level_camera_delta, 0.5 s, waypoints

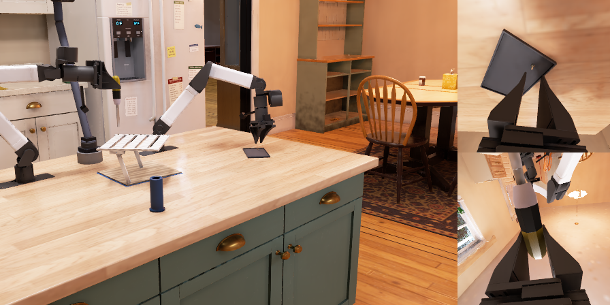R -418 231 1866, 90 8 43, -44 0 90, 27. L 129 503 2142, 8 98 -17, 88 1 48, 24. Camera 548, 0 25 97, 100 0 0

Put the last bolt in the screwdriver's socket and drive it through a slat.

R500500500500500500490 L501513490500505499487
